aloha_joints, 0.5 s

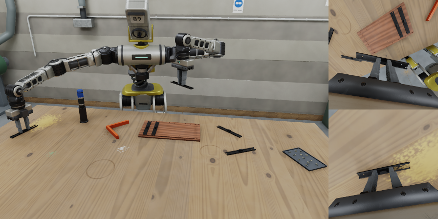R joints 67 68 -73 46 -93 81 97, 425 -621 18, 0 0 -100, -86 51 0, 32. L joints 108 46 -86 100 -74 104 2, 431 201 254, 0 0 -100, -81 -58 0, 17. Torso joints 325. Base. Camera 1599 9 623, -91 8 -40, 9 100 1
[1.878, 0.797, -1.497, 1.742, -1.300, 1.820, 0.034, 0.15, 1.173, 1.184, -1.281, 0.795, -1.620, 1.413, 1.699, 0.29, 0.325, 0.000, 0.000, 0.000]

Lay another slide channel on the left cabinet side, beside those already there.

[1.878, 0.798, -1.497, 1.742, -1.300, 1.820, 0.034, 0.00, 1.191, 1.194, -1.278, 0.815, -1.629, 1.434, 1.710, 0.00, 0.325, 0.000, 0.000, 0.000]
